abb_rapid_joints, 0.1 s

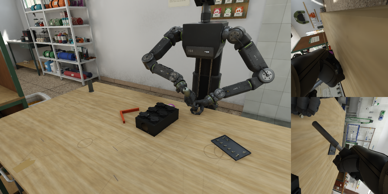R joints 56 21 -87 94 25 -25 -25, 523 103 116, 76 21 -62, -24 97 4, 0, tips 31 55 85, 16 28 63, 4 26 63, -7 22 60, -18 22 59. L joints -3 43 -49 110 -17 -14 -24, 407 102 4, 85 1 -53, -2 100 0, 0, tips 15 -34 90, 16 -45 91, 6 -37 56, -8 -35 51, -18 -34 45. Torso joints 751. Base. Camera 1338 426 577, -72 -55 -42, -59 81 -5
T_ROB_R: MoveAbsJ [55.9,21.5,-87.3,93.9,24.7,-25.1,-25.3], vmax, fine, tool0;
T_ROB_R: g_MoveTo 0.0;
T_ROB_R: Set_thumb [30.7,54.8,85.5];
T_ROB_R: Set_index [16.2,27.8,62.7];
T_ROB_R: Set_middle [4.3,26.1,62.7];
T_ROB_R: Set_ring [-7.1,22.5,60.0];
T_ROB_R: Set_little [-17.6,22.5,59.2];
T_ROB_L: MoveAbsJ [-2.7,42.7,-48.7,109.7,-17.3,-13.6,-23.6], vmax, fine, tool0;
T_ROB_L: g_MoveTo 0.0;
T_ROB_L: Set_thumb [14.8,-33.7,89.7];
T_ROB_L: Set_index [15.8,-45.0,90.9];
T_ROB_L: Set_middle [5.8,-36.7,56.3];
T_ROB_L: Set_ring [-8.3,-35.1,50.7];
T_ROB_L: Set_little [-17.7,-34.2,45.4];
Set_torso [751.3];
Set_base [0.0,0.0,0.0];

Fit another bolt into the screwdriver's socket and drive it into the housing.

T_ROB_R: MoveAbsJ [52.8,21.3,-86.5,94.3,21.6,-25.5,-24.9], vmax, fine, tool0;
T_ROB_R: Set_thumb [28.4,58.3,83.7];
T_ROB_R: Set_index [18.2,36.9,44.8];
T_ROB_R: Set_middle [4.2,38.1,46.7];
T_ROB_R: Set_ring [-8.2,36.3,42.9];
T_ROB_R: Set_little [-17.6,33.5,38.2];
T_ROB_L: MoveAbsJ [-2.7,42.6,-48.7,109.6,-17.3,-13.5,-23.6], vmax, fine, tool0;
T_ROB_L: Set_thumb [15.0,-35.7,88.7];
T_ROB_L: Set_index [15.8,-43.7,90.0];
T_ROB_L: Set_middle [5.8,-36.8,56.4];
T_ROB_L: Set_ring [-8.3,-35.1,50.8];
T_ROB_L: Set_little [-18.3,-34.2,44.8];
Set_base [0.0,0.1,0.0];
